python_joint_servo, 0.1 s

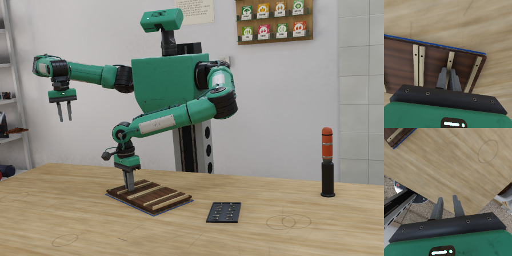R joints 120 61 -111 120 -75 88 12, 482 -293 272, -1 0 -100, 70 -71 -1, 24. L joints 80 25 -98 92 80 -78 44, 589 72 34, 0 0 -100, -41 -91 0, 9. Torso joints 592. Base. Camera 1797 938 528, -88 -43 -19, -42 90 -8
right.servo_j([2.087, 1.062, -1.929, 2.095, -1.305, 1.537, 0.206])
right.gripper.move(0.024)
left.servo_j([1.396, 0.436, -1.713, 1.601, 1.398, -1.362, 0.773])
left.gripper.move(0.009)
torso.move(0.592)
base.move(0.000, 0.000, 0.000)

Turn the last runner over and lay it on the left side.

left.servo_j([1.390, 0.434, -1.715, 1.598, 1.392, -1.359, 0.774])
left.gripper.move(0.000)
